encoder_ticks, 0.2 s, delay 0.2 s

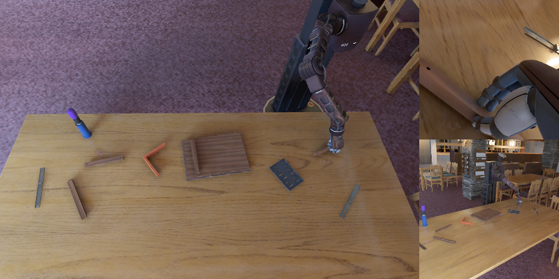R joints 90 43 -127 80 78 -34 39, 555 -239 24, -22 -4 -97, 96 16 -23, 13, tips 13 24 105, 20 48 106, 5 51 105, -9 34 51, -18 34 46. Torso joints 638. Base. Camera 1020 -1051 1180, -50 16 -85, 28 96 2
3069,2539,608,2959,2939,1665,2492,13,13,24,105,20,48,106,5,51,105,-9,34,51,-18,34,46,638,0,0,2048

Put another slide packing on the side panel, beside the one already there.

3002,2421,708,2696,3201,1426,2202,0,13,29,104,20,46,105,5,49,105,-8,34,52,-18,34,46,638,0,0,2048
